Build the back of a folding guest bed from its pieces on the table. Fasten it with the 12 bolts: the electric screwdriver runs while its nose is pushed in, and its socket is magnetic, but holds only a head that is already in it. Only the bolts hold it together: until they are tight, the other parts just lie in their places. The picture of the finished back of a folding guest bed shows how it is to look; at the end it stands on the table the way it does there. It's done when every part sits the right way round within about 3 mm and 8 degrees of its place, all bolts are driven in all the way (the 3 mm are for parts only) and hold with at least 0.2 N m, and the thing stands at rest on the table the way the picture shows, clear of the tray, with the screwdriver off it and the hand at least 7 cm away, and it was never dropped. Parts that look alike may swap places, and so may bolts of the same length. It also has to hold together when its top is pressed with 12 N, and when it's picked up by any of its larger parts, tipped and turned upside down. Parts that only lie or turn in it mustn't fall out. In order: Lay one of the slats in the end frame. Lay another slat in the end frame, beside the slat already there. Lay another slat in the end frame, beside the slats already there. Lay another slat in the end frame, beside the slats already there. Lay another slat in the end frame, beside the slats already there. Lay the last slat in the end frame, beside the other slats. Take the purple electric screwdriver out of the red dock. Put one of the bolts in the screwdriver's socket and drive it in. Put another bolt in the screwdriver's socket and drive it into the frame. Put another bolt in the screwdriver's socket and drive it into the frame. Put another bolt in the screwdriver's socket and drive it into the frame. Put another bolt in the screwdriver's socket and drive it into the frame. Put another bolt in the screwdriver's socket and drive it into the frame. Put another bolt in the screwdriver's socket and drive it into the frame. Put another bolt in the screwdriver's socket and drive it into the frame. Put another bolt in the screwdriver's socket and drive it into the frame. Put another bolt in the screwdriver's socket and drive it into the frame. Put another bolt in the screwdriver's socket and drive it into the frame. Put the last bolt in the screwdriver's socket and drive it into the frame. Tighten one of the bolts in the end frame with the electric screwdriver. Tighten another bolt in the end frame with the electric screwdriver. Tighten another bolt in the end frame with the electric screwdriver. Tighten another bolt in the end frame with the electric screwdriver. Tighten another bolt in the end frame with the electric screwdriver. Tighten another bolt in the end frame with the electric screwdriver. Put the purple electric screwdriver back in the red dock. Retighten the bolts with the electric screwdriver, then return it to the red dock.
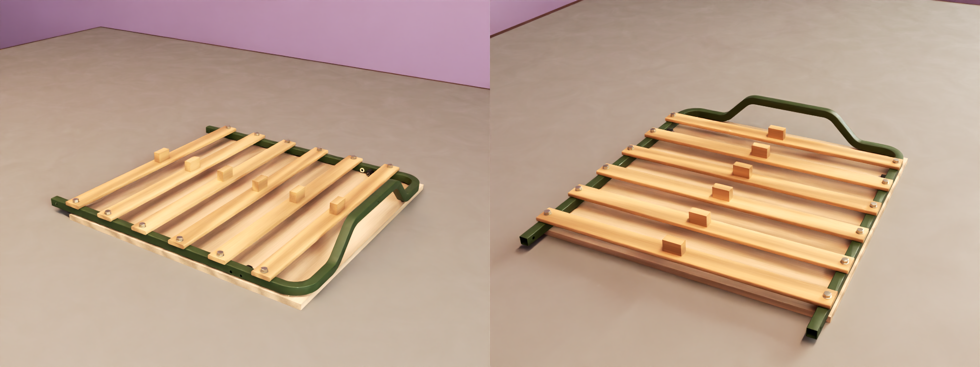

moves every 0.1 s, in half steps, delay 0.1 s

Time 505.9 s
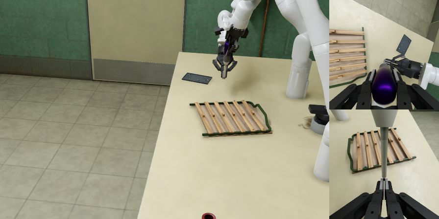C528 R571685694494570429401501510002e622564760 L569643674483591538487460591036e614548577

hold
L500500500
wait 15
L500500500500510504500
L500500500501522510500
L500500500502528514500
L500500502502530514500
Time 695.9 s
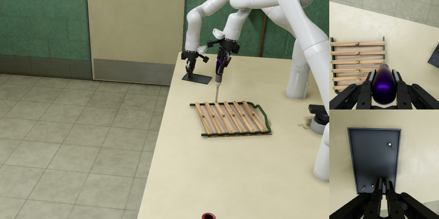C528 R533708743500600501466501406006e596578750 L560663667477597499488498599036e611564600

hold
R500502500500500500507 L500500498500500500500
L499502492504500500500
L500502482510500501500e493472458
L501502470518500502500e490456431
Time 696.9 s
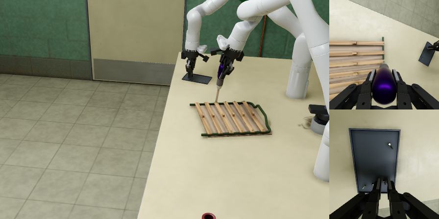C528 R533706743500600501466501406013e596578750 L562664655473593526488471595036e610550576

R496468500500492500500 L504510465522500502500e495482438
R492466501500488500500 L505508471518500502500
R488474501500480500500 L506504479512500501500
R486484502500476500500 L502500486506500499500
R488504503500480500500 L503492492
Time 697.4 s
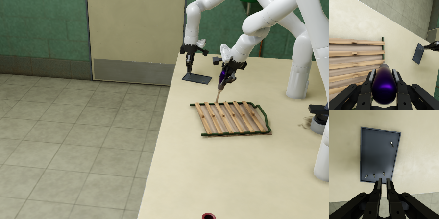C528 R531699743499600501478501402010e598576750 L563666647472587542489454588036e609545562

R494522501500488500500 L501484490
R496526498 L501474488502500500500
R496520498500498500500 L501466488
L502452498
R500504502 L503440508498500498500
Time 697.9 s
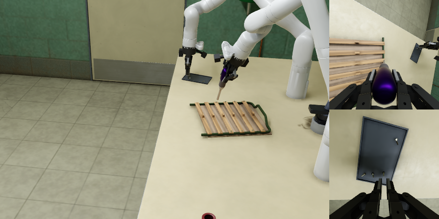C528 R530704743500600501486500401010e596579752 L564660644472586543489453587036e612543556

L504426516495502494500
L505416524493502493500
L505412530493502493500
L510416535493502493500
L511426531493502493500
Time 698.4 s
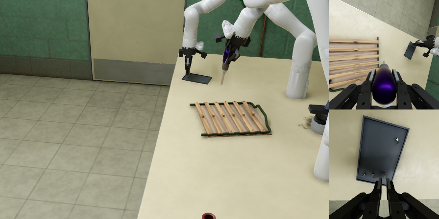C528 R530704743499600501486501401010e596580752 L565640650477589539488458590036e615542553

L509442525495500494500
L506460517498500496500
L503476512
L500488504500500498500
hold
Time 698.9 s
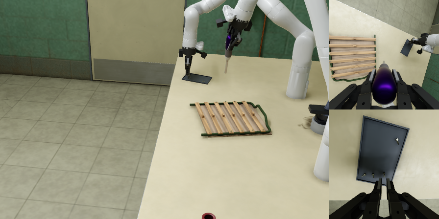C528 R530703743499600501486501401010e596580752 L567628655481591535487462591036e614542557

hold
hold
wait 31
R500502500
R500512500
R500518500
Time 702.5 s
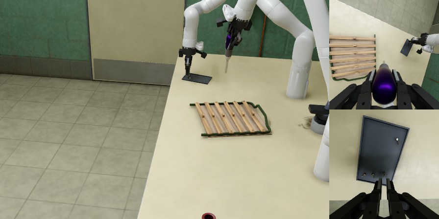C528 R529704743499600501486501401010e596580752 L567628655481592535486462591036e614543557

R500518498
R498512500
R500514500
R500512502
R500510498
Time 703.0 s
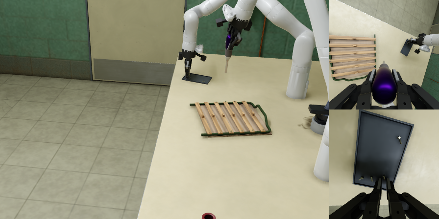C528 R529708743499600501486501401010e594582752 L567628655481592535486462591036e614543557

R500508498
hold
R500506498500500500495
R500506498500500500495
R500506498500500500495
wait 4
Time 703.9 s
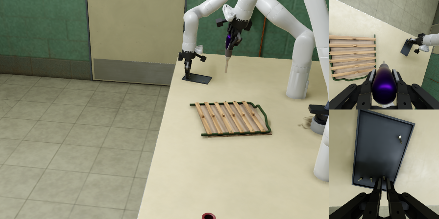C528 R529709743499600501487501401010e594582752 L567628655481592535486462591036e614543557

R502500502
hold
R502506502
hold
hold
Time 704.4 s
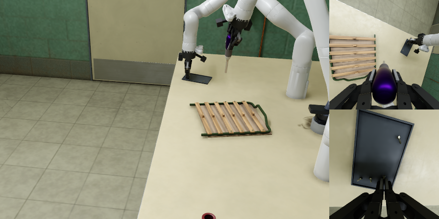C528 R529709743499600501487501401002e594582752 L567628655481592535486462591036e614543557

hold
hold
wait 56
R500496502
R500480500
R502460496498504500500
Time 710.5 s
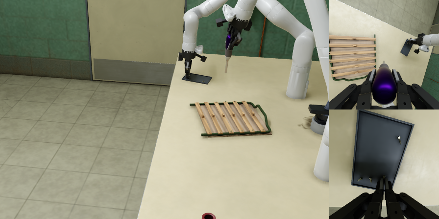C528 R530708743500600501486501401002e594582752 L567628655481592535486462591036e614543557

R505446489496508498500
R516454484491514493500
R525468475487522487500
R533482468482526486500
R534490462480530486500
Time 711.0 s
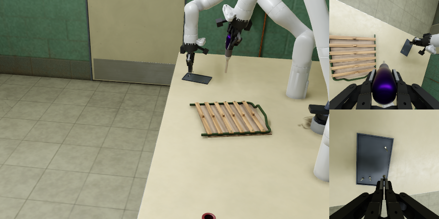C528 R533697738505600493473495404002e598577752 L567628655481592535486462591036e614543557

R536492462480530486500
R534492462480530484500 L500498500
R532492464482530484500
R530490465482530484500
R530492463480530486500
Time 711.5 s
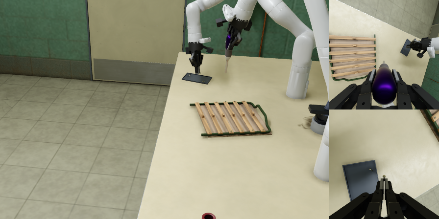C528 R542694728513596474446485417002e600578756 L567628655481592535486462591036e614543557

R532492464480530486500
R532494464480530484500
R532490462480530486500
R534490464480530486500
R533488466480530486500
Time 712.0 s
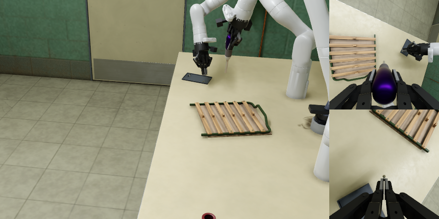C528 R551692718515587454423481439002e604578761 L567628655481592536486462591036e614543557

R533490466480530486500
R531492467480530486500
R530490465480530486500
R530490465482530486500e526496519
R530490465482530486500
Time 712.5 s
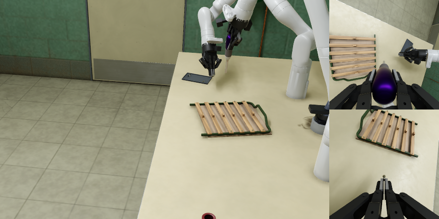C528 R559689708511576436407484466002e611578767 L567628655481592536486462591036e614543557

R528490465480530486500
R529492467480532486500
R531492467480532486500
R529490469483528488500 L501500508
R527490471485526488500 L502504522
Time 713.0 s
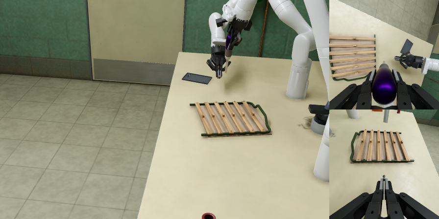C528 R566686699500563423400494496002e620578774 L567628655481592536486462591036e614543557

R521492476487520489500 L505510542
R516496484491514493500 L506514558
R509500493494508497500 L507520566
L507528562
L503530546
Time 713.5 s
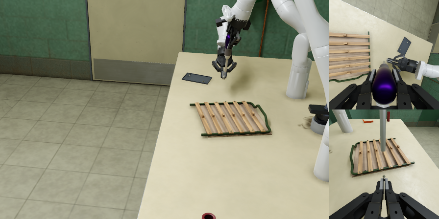C528 R570685694493556418401502510002e625579778 L568632668481592535486462592036e610547567

R500498500 L503528526
L503516512502500502500e490506505
hold
hold
hold
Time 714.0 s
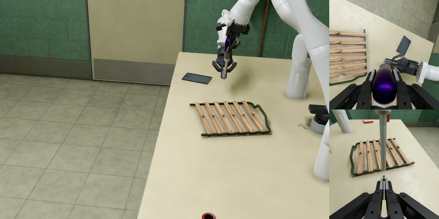C528 R570685694493556418401501510002e626579779 L569638673481591535487462591036e607550573

hold
hold
hold
hold
L500498500
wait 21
L498504504
L499514510
L501518510
L501510506
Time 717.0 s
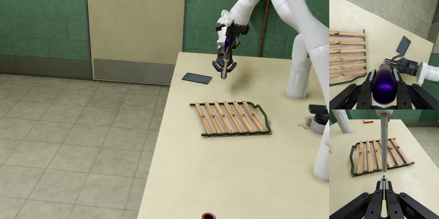C528 R570685694493556418400501510002e626579779 L568639674481591535486462591036e606551573

L500502502
L500504502
hold
L500502502
hold
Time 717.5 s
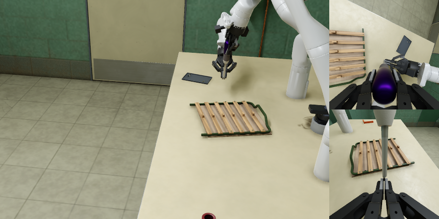C528 R570685694493556418400501510002e626579779 L568641675481591536487462591036e606551575

L500500504
hold
L498500502
L498502498
L498502496
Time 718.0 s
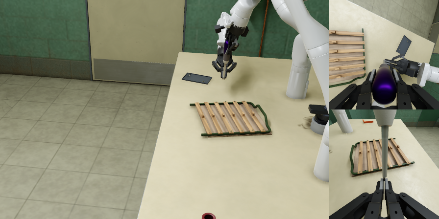C528 R570685694493557418401501510002e626579779 L568641676481592535487462591036e605552575

L502502496
L504502496
L506502497
L504500500
L504500504
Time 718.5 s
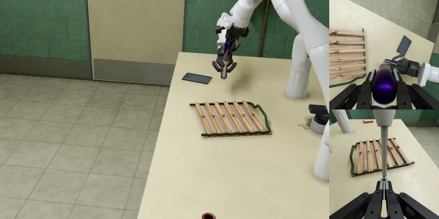C528 R571685694493557418400501510002e626579779 L569642675480591536487461591036e606551574

L502498504
L500496504
L498496504
L498496502
R500500500 L498498498
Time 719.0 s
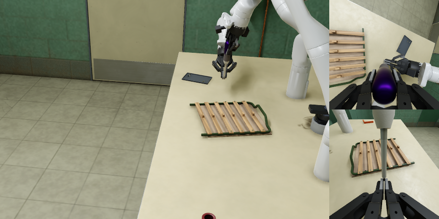C528 R570685694493556418400501510002e626579779 L569642676480592535487462592036e606551575

hold
hold
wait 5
L500498500
L500500502
L500498502
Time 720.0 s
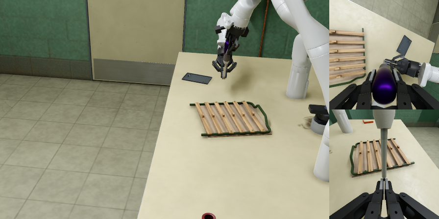C528 R570685694493556418400501510002e626579779 L569642675481591536487462591036e606551575

L500498502
L498498502
L498498500
L498500498
L500500496
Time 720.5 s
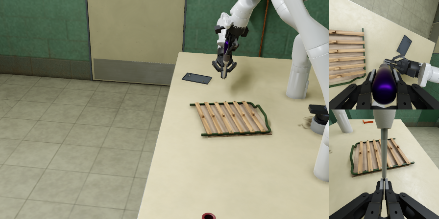C528 R570685694493556418401501510002e626579779 L569642676481592535487462592036e605552575

L500500496
L502500496
L502500500
L502500502
L502498504
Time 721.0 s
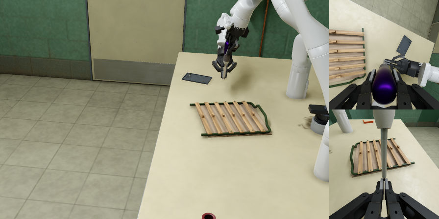C528 R571685694493556418400501510002e626579779 L569642675481591536487461591036e606551574

hold
L500498502
L498498502
L498500500
hold
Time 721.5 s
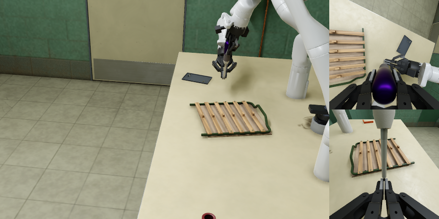C528 R571685694493556418400501510002e626579779 L569642676481592535487462592036e606551575

L500500498
hold
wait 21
R500500500500500500509
hold
hold
